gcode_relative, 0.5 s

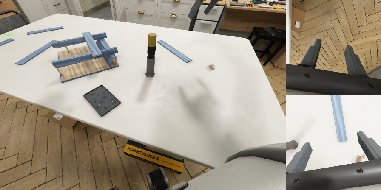R 604 -464 242, 40 10 -91, 23 -97 -1, 92. L 370 314 180, 13 22 -97, -86 50 0, 47. Base. Head -20 49. Camera 113 -27 405, 62 -22 -76, -34 -94 0

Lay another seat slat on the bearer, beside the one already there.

T1 G91 G1 X4.1 Y-13.9 Z-71.6 A0.5 B-2.2 C-1.1 S94.8
